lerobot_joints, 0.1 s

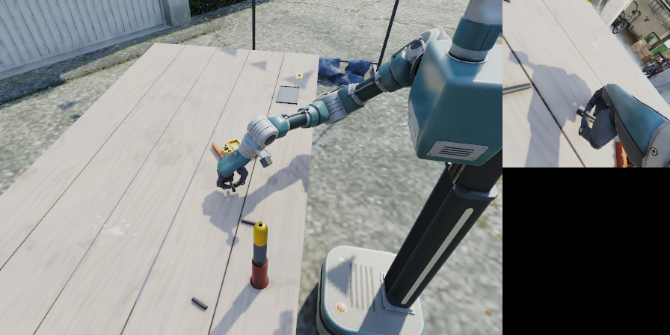R joints 39 19 -53 92 25 -68 27, 569 40 781, 0 -1 -100, 90 44 -1, 0, tips 17 34 107, 19 55 108, 7 43 69, -10 41 61, -21 40 55. Torso joints 676. Base. Camera 363 724 1538, 15 -71 -69, -98 -20 -1
{"j1.pos": 38.8, "j2.pos": 18.5, "j3.pos": -53.5, "j4.pos": 92.0, "j5.pos": 25.1, "j6.pos": -68.4, "j7.pos": 27.0, "grip.pos": 0, "thumb_x.pos": 17.3, "thumb_y.pos": 34.4, "thumb_z.pos": 106.6, "index_x.pos": 18.6, "index_y.pos": 55.3, "index_z.pos": 108.2, "middle_x.pos": 6.7, "middle_y.pos": 43.3, "middle_z.pos": 68.6, "ring_x.pos": -10.3, "ring_y.pos": 41.2, "ring_z.pos": 60.7, "little_x.pos": -21.3, "little_y.pos": 40.4, "little_z.pos": 55.0, "t1.pos": 675.9, "forward.pos": 0.0, "left.pos": 0.0, "turn_left.pos": 0.0}

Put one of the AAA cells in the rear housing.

{"j1.pos": 39.5, "j2.pos": 18.7, "j3.pos": -53.0, "j4.pos": 93.3, "j5.pos": 25.8, "j6.pos": -70.0, "j7.pos": 27.1, "grip.pos": 0, "thumb_x.pos": 17.5, "thumb_y.pos": 37.3, "thumb_z.pos": 105.4, "index_x.pos": 18.6, "index_y.pos": 52.8, "index_z.pos": 106.9, "middle_x.pos": 6.6, "middle_y.pos": 43.3, "middle_z.pos": 68.5, "ring_x.pos": -10.5, "ring_y.pos": 41.3, "ring_z.pos": 60.6, "little_x.pos": -20.9, "little_y.pos": 40.4, "little_z.pos": 54.9, "t1.pos": 675.9, "forward.pos": 0.0, "left.pos": 0.0, "turn_left.pos": 0.0}
